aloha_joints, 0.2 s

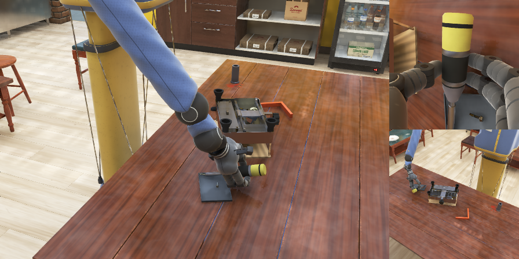R joints 73 68 -125 77 -10 36 -164, 676 -578 57, 25 62 -75, 21 -79 -58, 31, tips 0 -26 177, 15 27 178, -15 27 178. Torso joints 919. Base. Camera 874 -1565 757, -30 82 -48, 94 35 1
[1.273, 1.189, -2.190, 1.351, -0.175, 0.621, -2.860, 0.20, 0.000, -0.026, 0.177, 0.015, 0.027, 0.178, -0.015, 0.027, 0.178, 0.919, 0.000, 0.000, 0.000]

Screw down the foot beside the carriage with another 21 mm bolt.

[1.295, 1.189, -2.199, 1.373, -0.216, 0.564, -2.845, 0.10, 0.000, -0.006, 0.169, 0.015, 0.010, 0.172, -0.015, 0.009, 0.172, 0.919, 0.000, 0.000, 0.000]
